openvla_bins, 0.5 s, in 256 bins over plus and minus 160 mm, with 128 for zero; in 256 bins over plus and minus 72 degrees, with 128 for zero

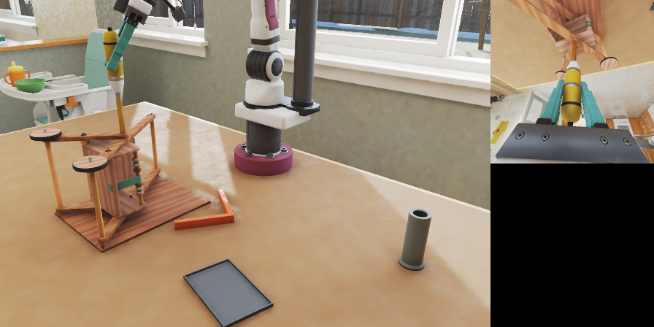R -271 -203 863, -47 86 18, 35 37 -86, 31. Camera 1261, 0 -92 -40

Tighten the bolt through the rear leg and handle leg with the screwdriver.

127 132 129 128 128 128 4
